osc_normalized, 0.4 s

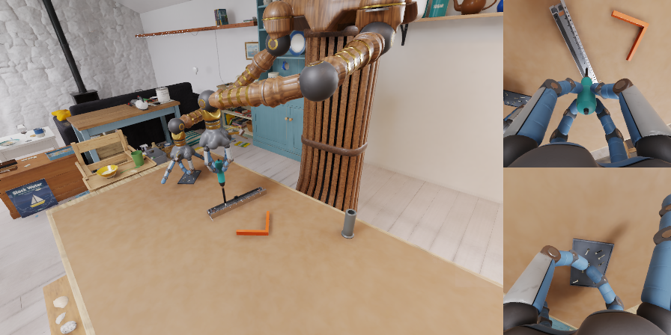R 614 -486 54, 0 0 -100, 2 -100 0, 4, tips 0 -12 163, 146 0 158, 0 12 163, -146 0 157. L 636 -119 234, 0 1 -100, -19 98 1, 29, tips 0 22 178, 24 -1 178, 0 -27 177, -25 0 178. Base. Camera 1161 658 737, -59 -65 -49, -71 70 -7

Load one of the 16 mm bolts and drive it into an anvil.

[0.000, 0.000, 0.000, 0.000, 0.000, 0.000, 0.96, 0.000, 0.000, 0.000, 0.000, 0.000, 0.000, 0.000, 0.000, 0.000, 0.000, 0.000, 0.000, 0.001, 0.001, -0.025, 0.000, 0.000, 0.000, 0.85, 0.000, 0.000, 0.000, 0.000, 0.000, 0.000, 0.000, 0.000, 0.000, 0.000, 0.000, 0.000, 0.000, 0.000, 0.000]
